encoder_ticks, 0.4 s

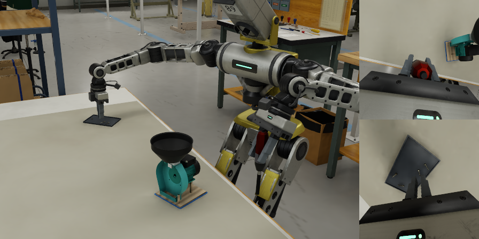R joints 53 79 -62 69 87 -80 1, 387 -587 41, 0 0 -100, 22 97 0, 10. L joints 78 78 -63 112 84 -78 19, 468 348 224, 46 -12 -88, -26 -97 -1, 30. Torso joints 347. Base. Camera 1278 920 724, -62 -68 -38, -74 67 1
2649,2946,1342,2829,3039,1143,2061,10,2938,2938,1326,3321,3005,1164,2259,30,347,0,0,2048

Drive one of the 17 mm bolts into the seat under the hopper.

2624,2929,1334,2811,3040,1179,2055,10,2939,2938,1326,3322,3006,1163,2259,0,347,0,0,2048
